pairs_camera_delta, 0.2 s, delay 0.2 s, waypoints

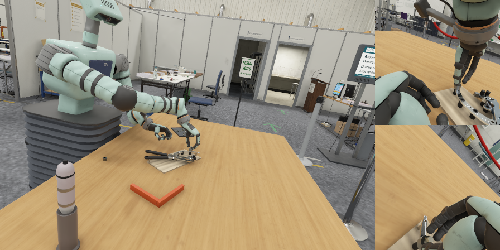R 18 100 1015, -14 94 30, 85 27 -44, 12, tips 13 27 105, 20 52 105, 5 52 105. L -103 74 1033, 40 76 -52, -83 6 -55, 5, tips 15 -27 90, 15 -52 91, 5 -37 62. Base. Camera 449, 14 -94 -30

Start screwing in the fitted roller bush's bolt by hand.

R: position x=+0 y=+0 z=-1 rotation rx=+6.6 ry=-41.8 rz=-13.4 grip=-1 thumb thumb_x=+0 thumb_y=+0 thumb_z=+0 index index_x=+0 index_y=+0 index_z=+0 middle middle_x=+0 middle_y=+0 middle_z=+0 | L: position x=+0 y=+0 z=-1 rotation rx=+0.3 ry=-0.1 rz=+0.5 grip=-1 thumb thumb_x=+0 thumb_y=+0 thumb_z=+0 index index_x=+0 index_y=+0 index_z=+0 middle middle_x=+0 middle_y=+0 middle_z=+0 | base forward=+0 left=+1 turn_left=+0.0
